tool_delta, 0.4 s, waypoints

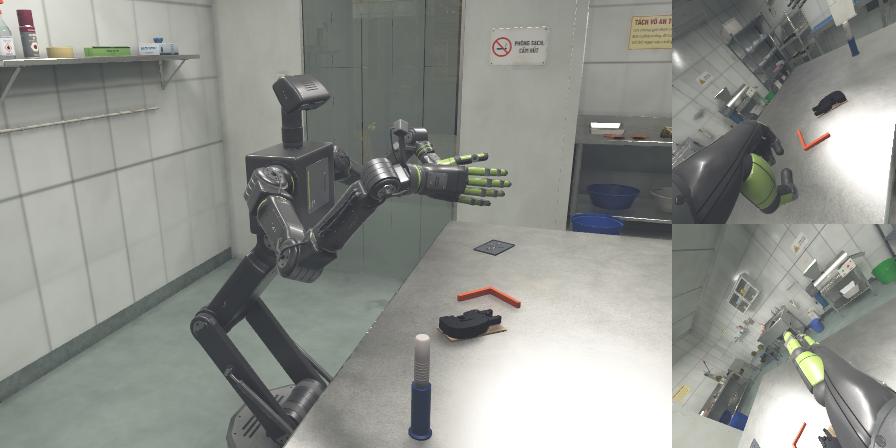R 264 255 1197, 45 9 89, 88 9 -46, 29, tips 55 104 74, 26 143 97, 4 153 102, -17 145 97, -40 123 85. L 327 465 1817, 10 98 -19, -47 21 86, 11, tips 18 -28 106, 18 -66 108, 6 -43 74, -10 -40 66, -22 -39 59. Base. Camera 749, -1 30 95, 100 2 0

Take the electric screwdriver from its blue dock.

R483503413478519483499t500500500m500499501l500500500 L500500500500500500499t500499500i500500500m500500500r500500500l500500500 B500500500
